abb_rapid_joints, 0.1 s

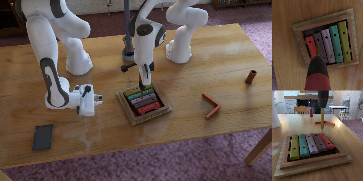R joints -22 25 12 142 76 79 14, 454 -229 117, 1 99 -15, 100 -1 0, 16. L joints 23 2 18 123 0 55 -49, 473 5 288, 0 0 -100, -100 0 0, 35. Camera 1261 -161 1137, -63 11 -77, 16 99 0
T_ROB_R: MoveAbsJ [-21.9,25.4,12.2,141.9,76.1,79.1,14.1], vmax, fine, tool0;
T_ROB_R: g_MoveTo 15.6;
T_ROB_L: MoveAbsJ [23.2,2.0,17.6,123.0,-0.5,54.6,-49.2], vmax, fine, tool0;
T_ROB_L: g_MoveTo 34.8;

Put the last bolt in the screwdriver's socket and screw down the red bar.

T_ROB_R: MoveAbsJ [-21.9,25.3,12.2,142.0,76.1,79.1,14.1], vmax, fine, tool0;
T_ROB_L: MoveAbsJ [20.7,-1.3,15.3,128.8,0.4,52.3,-54.3], vmax, fine, tool0;
T_ROB_L: g_MoveTo 25.3;
